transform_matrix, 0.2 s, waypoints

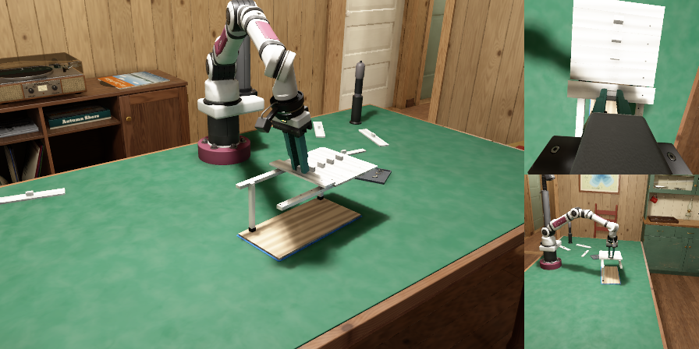R 494 -92 158, -3 28 -96, 99 13 0, 17. Camera 1231 -710 570, -75 52 -41, 57 82 0
matrix: -0.131 0.991 -0.034 0.494 0.951 0.135 0.276 -0.092 0.279 0.003 -0.960 0.158; gripper: 0.017

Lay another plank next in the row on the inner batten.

matrix: -0.131 0.991 -0.034 0.494 0.951 0.135 0.277 -0.092 0.279 0.003 -0.960 0.156; gripper: 0.000
